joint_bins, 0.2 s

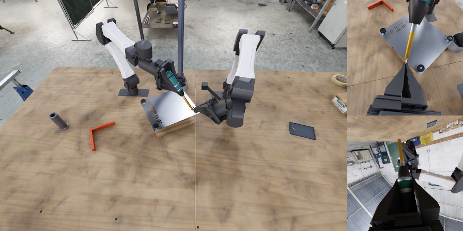R joints 49 -29 135 -8 78 0, 282 7 247, 48 86 -14, -87 49 3, 33. L joints 11 10 103 70 43 77, 323 92 166, -17 -71 -69, -93 34 -13, 2. Camera 806 51 719, -62 -8 -78, -8 100 -4

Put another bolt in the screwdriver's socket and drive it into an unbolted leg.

141 127 128 131 160 150 78 128 128 128 128 128 128 0
